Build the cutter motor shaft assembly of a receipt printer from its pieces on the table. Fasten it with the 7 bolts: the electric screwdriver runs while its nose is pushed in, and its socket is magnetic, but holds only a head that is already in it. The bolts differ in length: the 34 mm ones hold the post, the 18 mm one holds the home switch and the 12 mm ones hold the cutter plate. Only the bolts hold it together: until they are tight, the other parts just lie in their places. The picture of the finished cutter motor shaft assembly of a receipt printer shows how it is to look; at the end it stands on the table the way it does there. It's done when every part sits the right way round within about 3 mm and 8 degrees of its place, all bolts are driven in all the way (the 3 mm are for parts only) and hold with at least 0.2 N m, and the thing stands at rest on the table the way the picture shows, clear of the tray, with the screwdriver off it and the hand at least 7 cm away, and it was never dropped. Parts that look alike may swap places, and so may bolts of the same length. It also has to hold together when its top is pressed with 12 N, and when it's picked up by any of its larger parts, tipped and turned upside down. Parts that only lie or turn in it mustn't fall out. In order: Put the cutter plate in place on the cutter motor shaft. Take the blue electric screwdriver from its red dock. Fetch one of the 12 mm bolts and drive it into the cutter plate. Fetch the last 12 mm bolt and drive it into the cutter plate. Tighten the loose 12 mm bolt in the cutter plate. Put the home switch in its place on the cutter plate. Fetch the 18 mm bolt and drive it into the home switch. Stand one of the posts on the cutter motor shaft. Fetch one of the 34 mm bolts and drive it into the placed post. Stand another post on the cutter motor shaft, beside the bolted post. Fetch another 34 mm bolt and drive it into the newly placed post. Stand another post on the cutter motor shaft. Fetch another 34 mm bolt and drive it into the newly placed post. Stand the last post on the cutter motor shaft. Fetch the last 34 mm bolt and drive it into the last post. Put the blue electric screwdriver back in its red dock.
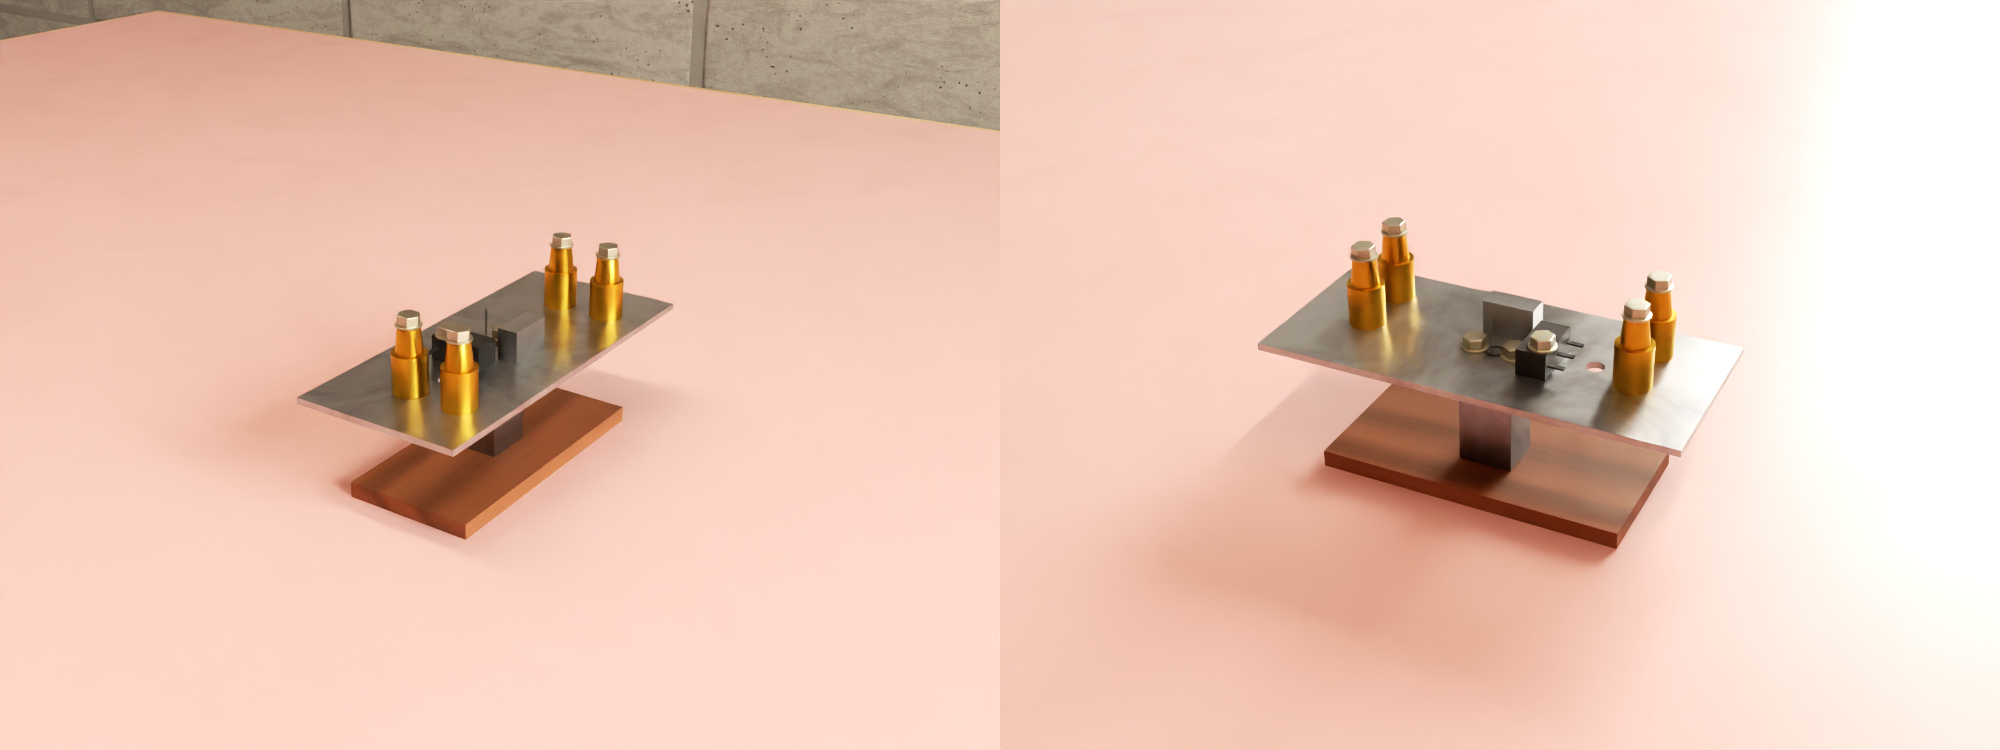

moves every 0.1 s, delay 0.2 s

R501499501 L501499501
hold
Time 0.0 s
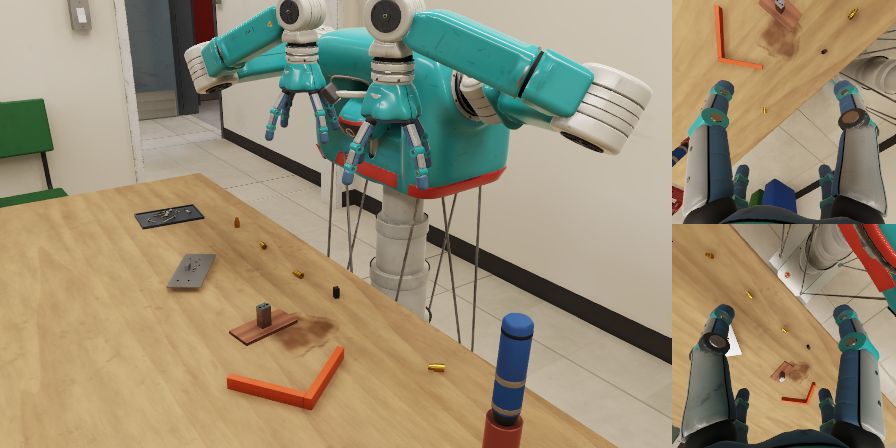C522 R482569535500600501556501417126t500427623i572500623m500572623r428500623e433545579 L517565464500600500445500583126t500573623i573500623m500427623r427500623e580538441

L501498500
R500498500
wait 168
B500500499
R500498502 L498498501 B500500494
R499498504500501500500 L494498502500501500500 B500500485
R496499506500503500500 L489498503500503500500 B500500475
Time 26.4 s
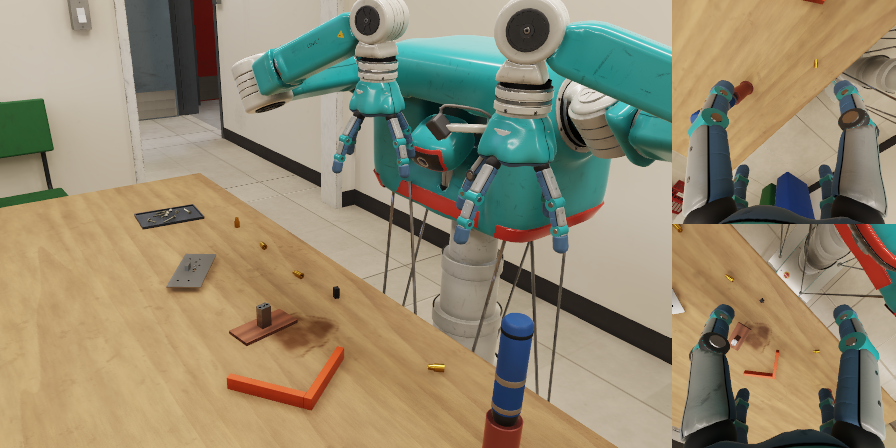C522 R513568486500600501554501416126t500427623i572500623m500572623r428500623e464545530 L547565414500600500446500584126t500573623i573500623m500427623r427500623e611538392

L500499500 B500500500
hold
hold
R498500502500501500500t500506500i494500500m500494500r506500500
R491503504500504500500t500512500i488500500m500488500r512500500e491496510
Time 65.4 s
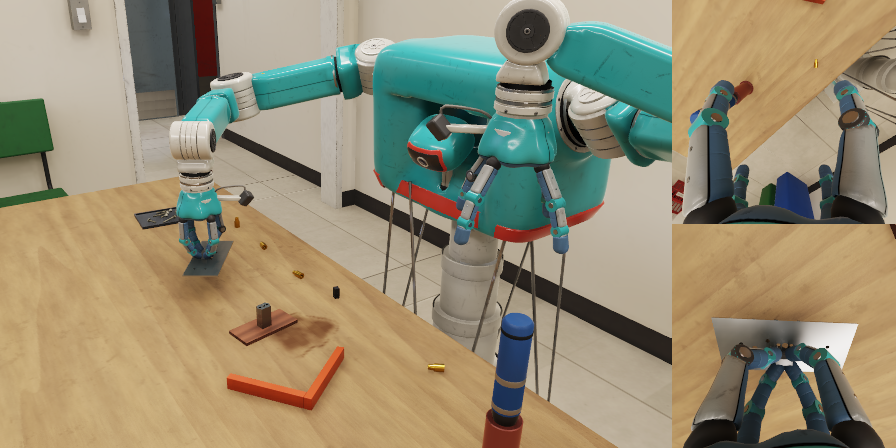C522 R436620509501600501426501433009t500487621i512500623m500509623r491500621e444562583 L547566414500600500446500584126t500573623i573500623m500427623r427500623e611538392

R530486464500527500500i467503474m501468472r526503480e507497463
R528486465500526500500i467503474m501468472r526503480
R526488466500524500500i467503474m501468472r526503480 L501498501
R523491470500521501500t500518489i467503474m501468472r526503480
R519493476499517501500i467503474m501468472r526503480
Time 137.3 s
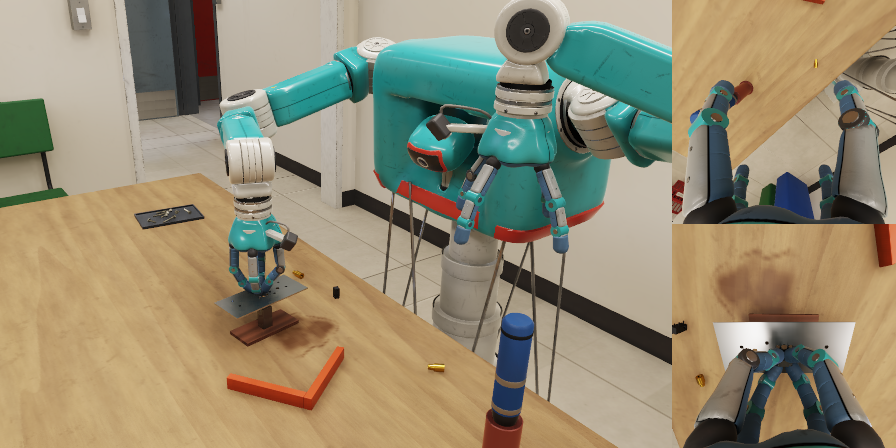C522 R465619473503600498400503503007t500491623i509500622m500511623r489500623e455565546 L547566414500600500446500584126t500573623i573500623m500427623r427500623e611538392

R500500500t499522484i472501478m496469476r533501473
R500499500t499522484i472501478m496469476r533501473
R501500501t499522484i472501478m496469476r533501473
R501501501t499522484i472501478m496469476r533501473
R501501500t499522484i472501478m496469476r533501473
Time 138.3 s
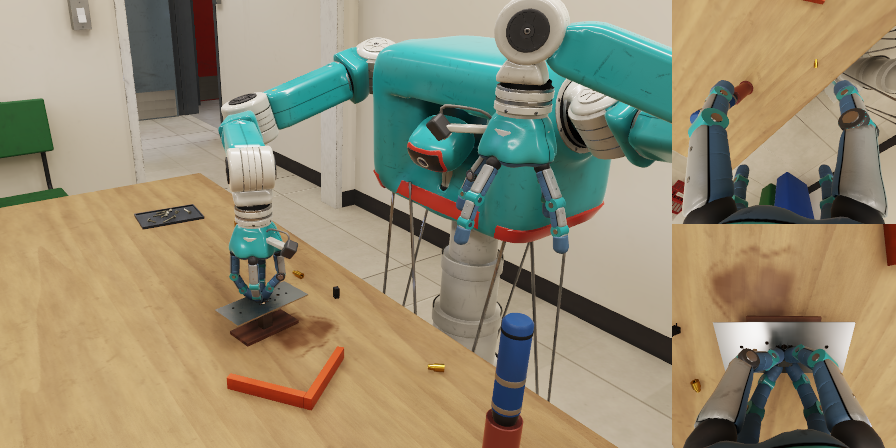C522 R465622473503600498400503503007t500491623i509500622m500511623r489500623e456566546 L547566414500600500446500584126t500573623i573500623m500427623r427500623e611538392

R501499500t498522484i472501478m496469476r533501473
R501500500t498522484i472501478m496469476r533501473
Rt498522484i472501478m496469476r533501473
R501499501t498522484i472501478m496469476r533501473
Rt498522484i472501478m496469476r533501473
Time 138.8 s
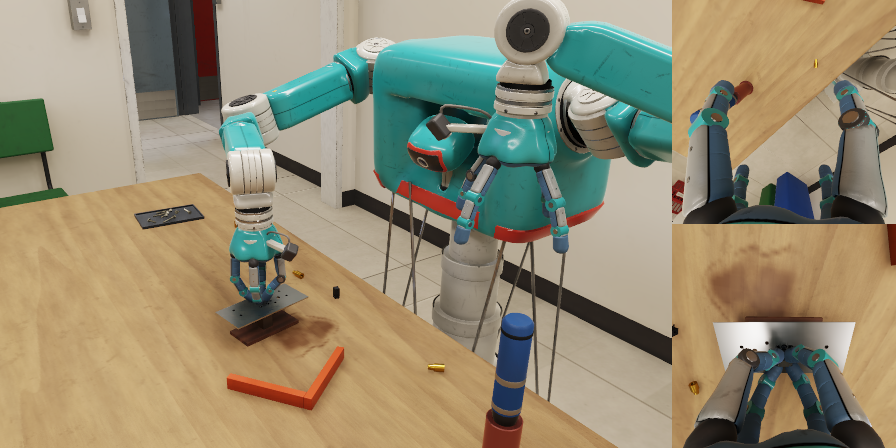C522 R466624473503600498400503503007t500491623i509500622m500511623r489500623e456567546 L547566414500600500446500584126t500573623i573500623m500427623r427500623e611538392

Rt498522484i472501478m496469476r533501473
Rt498522484i472501478m496469476r533501473
Rt498522484i472501478m496469476r533501473
Rt498522484i472501478m496469476r533501473
R501499500t498522484i472501478m496469476r533501473
Rt498522484i472501478m496469476r533501473
Rt498522484i472501478m496469476r533501473
Rt498522484i472501478m496469476r533501473
Rt498522484i472501478m496469476r533501473
Rt498522484i472501478m496469476r533501473
Rt498522484i472501478m496469476r533501473
Rt498522484i472501478m496469476r533501473
Rt498522484i472501478m496469476r533501473
Rt498522484i472501478m496469476r533501473
Rt498522484i472501478m496469476r533501473
Rt498522484i472501478m496469476r533501473
Rt498522484i472501478m495469476r533501473
Rt498522484i472501478m495469476r533501473
Rt498522484i472501478m495469476r533501473
Rt498522484i472501479m495469477r533501473
Rt498522484i472501479m495469477r533501473
Rt498522484i472501479m495469477r533501473
Rt498522484i472501478m495469476r533501473
Rt498522484i472501478m495469476r533501473
Rt498522484i472501479m495469477r533501473
Rt498522484i472501479m495469477r533501473
Rt498522484i472501479m495469477r533501473
Rt498522484i472501479m495469477r533501473
Rt498522484i472501479m495469477r533501473
Rt498522484i472501479m495469477r533501473
Rt498522484i472501479m495469477r533501473
Rt498522484i472501479m495469477r533501473
Rt498522484i472501479m495469477r533501473
Rt498522484i472501479m495469477r533501473
Rt498522484i472501479m495469477r533501473
Rt498522484i472501479m495469477r533501473
Rt498522484i472501479m495469477r533501473
Rt498522484i472501479m495469477r533501473
Rt498522484i472501479m495469477r533501473
Rt498522484i472501479m495469477r533501473
Rt499514492i482501489m498480488r522501486
Rt500503498i497500498m499496498r504500498
Rt500499500i501500500m500501500r499500500
Rt500498500i502500500m500502500r498500500
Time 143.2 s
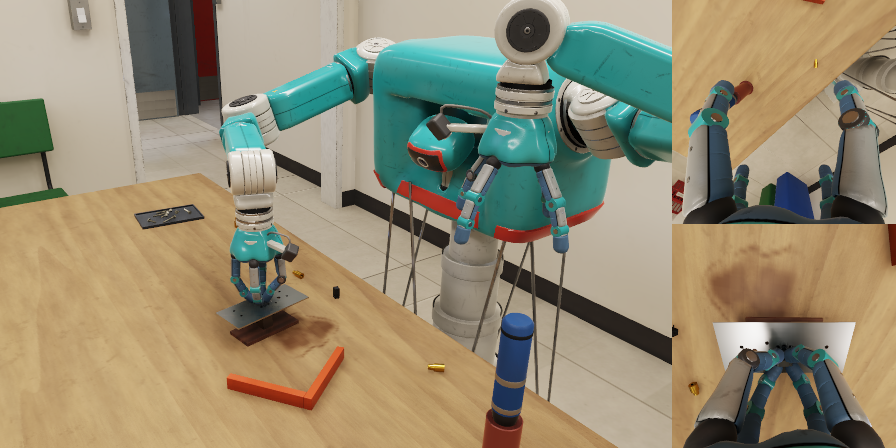C522 R466624473503600498400503503007t500491623i509500622m500512623r488500623e456567546 L547566414500600500446500584126t500573623i573500623m500427623r427500623e611538392

Rt500497500i503500500m500503500r497500500
Rt500493500i507500500m500505499r495500499
Rt500491500i509500500m500507499r494500499
Rr493500500
Rt500493500i504500500m500502500r497500500
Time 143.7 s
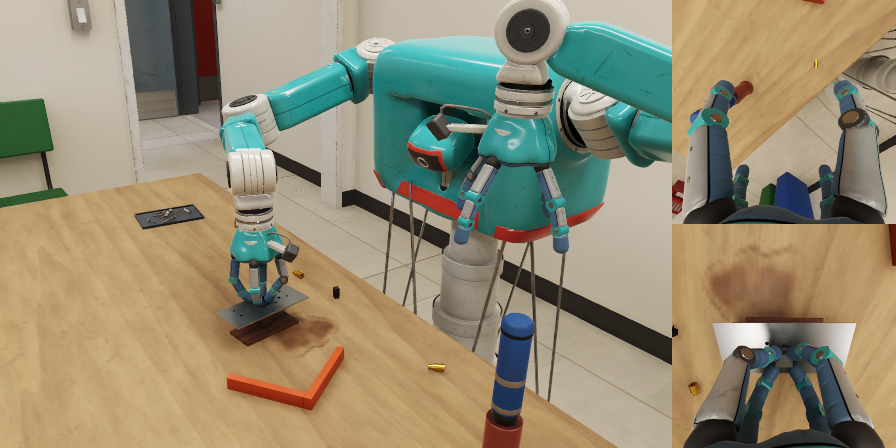C522 R466624473503600498400503503017t500486623i514500623m500517623r484500623e456567546 L547566414500600500446500584126t500573623i573500623m500427623r427500623e611538392

Rt500495501
Rt500499500r501500500
R500495501t500501500
R500493501t500502500
R500492500
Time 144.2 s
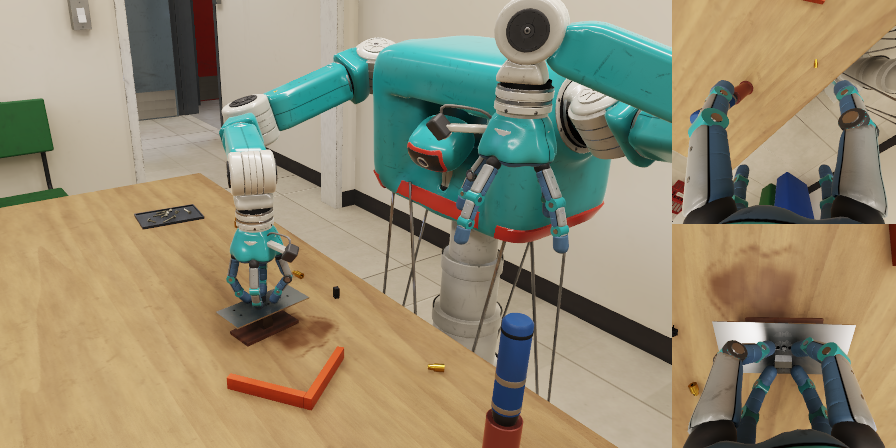C522 R466624473503600498400503503028t500478623i520500623m500520623r480500623e456567546 L547566414500600500446500584126t500573623i573500623m500427623r427500623e611538392

R501493500
hold
hold
hold
hold
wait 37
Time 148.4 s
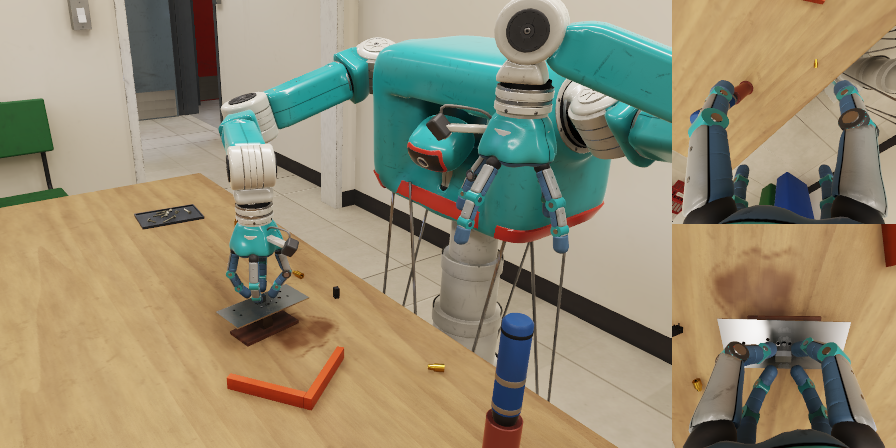C522 R466622473503600498400503503026t500480623i520500623m500520623r480500623e456566546 L547566414500600500446500584126t500573623i573500623m500427623r427500623e611538392

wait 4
Lt500499500i499500500m500501500r501500500
R499494502 L501499499500498500500t500491500i491500500m500509500r509500500
R498487505 L501499497500495500500t500488500i488500500m500512500r512500500e504494501
R495483516 L500500494500490500500t500489500i489500500m500511500r511500500e506490502
R490483530500500501500 L499501491500486500500t500491500i489500500m500511500r511500500e507489503
R485486541 L499503488500482500500t500494500i489500500m500511500r511500500e507489504
R481487544 L499502485499479500500t500495500i489500500m500511500r511500500
R480489546501500500500 L499502483499476500500t500495500i489500500m500511500r511500500
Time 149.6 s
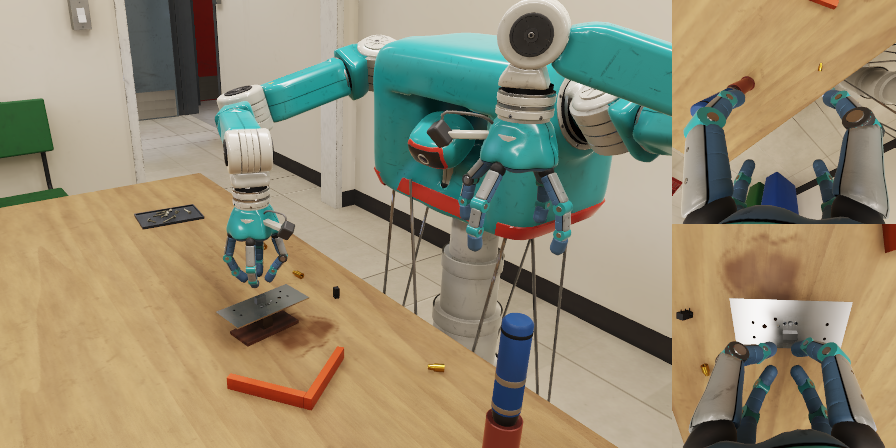C522 R463616480502600498400502503026t500480623i520500623m500520623r480500623e452564553 L546567411500600500435500576106t500559623i559500623m500441623r441500623e613534393

R482491547 L499503483500475500500t500494500i489500500m500511500r511500500
R481491547501500500500 L499504483500475500500t500493500i496500500m500504500r504500500
R481492546e493490545 L499503483500475500500t500492500i495500500m500505500r505500500
R482491544 L499503483500475500500t500491500e501499501
R481491543501500501500 L498504482499476500500t500498500i491500499m500509499r509500499
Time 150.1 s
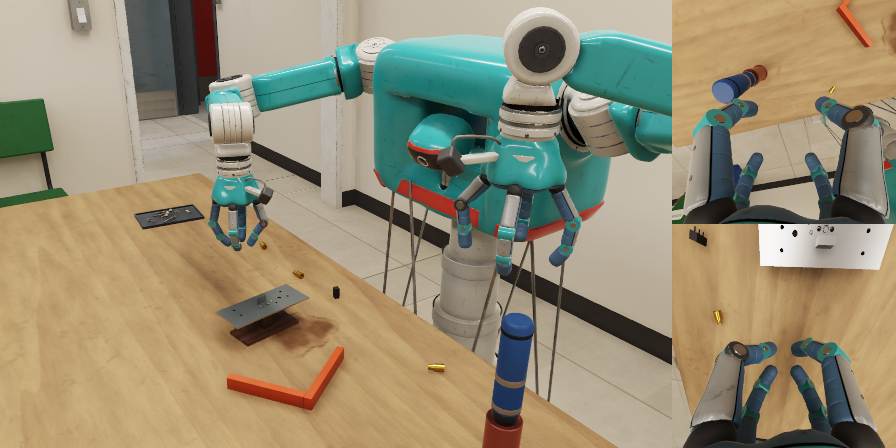C522 R452611505502600498400502503026t500480623i520500623m500520623r480500623e444561578 L545569402501600500408501540082t500550624i544500624m500456624r456500624e615533394

R483491540 L498503482499476500500t500485497i473500493m500527493r527500493
R487493534 L499503482500475500500t500474492i461500484m500539484r539500484
R491494525 L500503482500475500500t500499500i506500501m500494501r494500501
R494495516501500500500 L500503483499476500500
R497496509 L499502485499478500500
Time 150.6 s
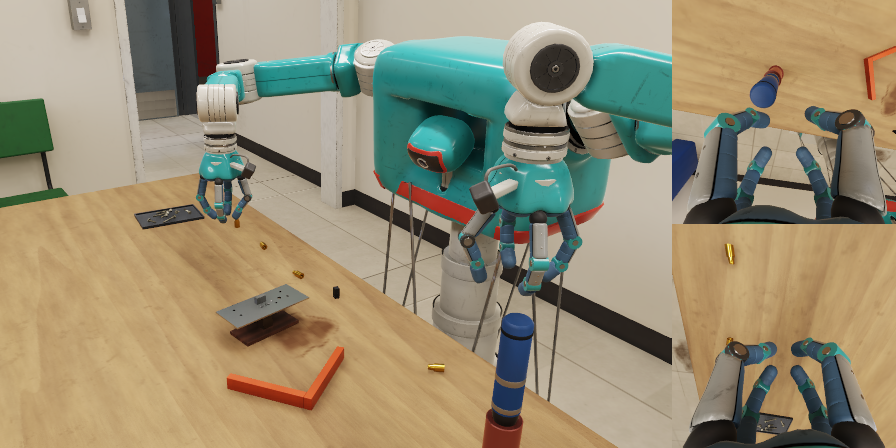C522 R443607528501600499400501503026t500480623i520500623m500520623r480500623e444556600 L544572392501600501400501493041t500533621i522500619m500478619r478500619e615533394

L499502487500480500500
R500498501 L499502489500484500500
L499502491499487500500
L500501494499490500500
L500499496500493500500i501500500m500499500r499500500
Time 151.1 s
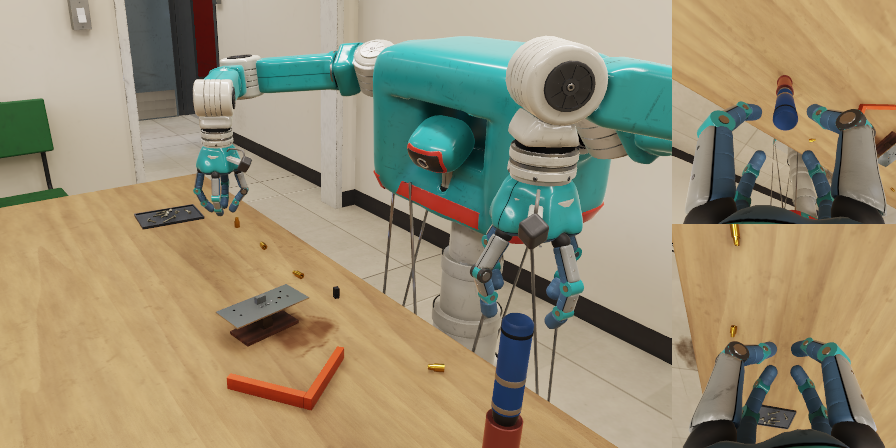C522 R441606532501600500400501503026t500480623i520500623m500520623r480500623e445554605 L543574384501600501411501455068t500541623i540500623m500460623r460500623e614535393

hold
hold
L501498500
hold
hold
hold
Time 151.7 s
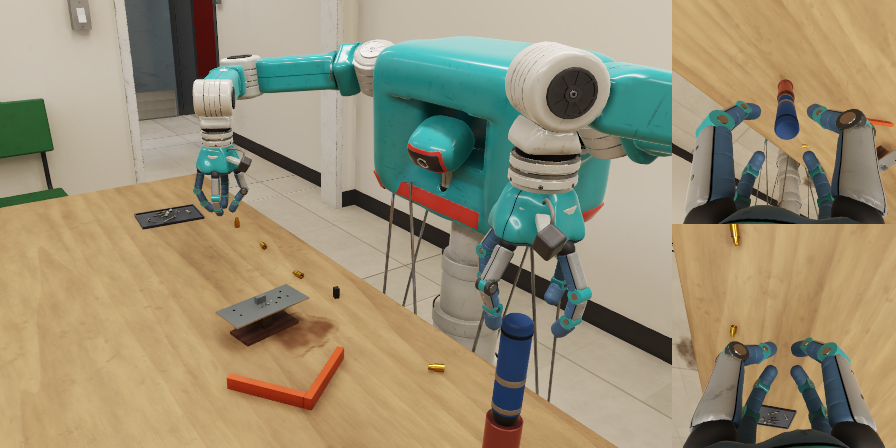C522 R441606532501600500400501503026t500480623i520500623m500520623r480500623e445554604 L543575382501600500416501446069t500541623i541500623m500459623r459500623e613535393

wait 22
L500502501
L500508501
L499516501500499501500
L498524502
L499529502
L499529500
